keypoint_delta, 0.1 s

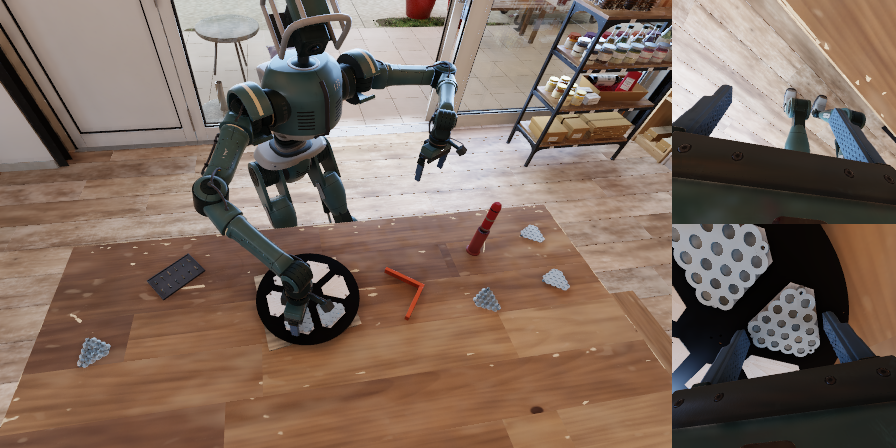R -65 937 469, 0 100 0, -21 1 -98, 84. L 368 831 991, 0 100 0, -78 0 -62, 110. Base. Camera 983, 3 75 66, 100 -4 0

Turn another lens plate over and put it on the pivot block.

R500489501
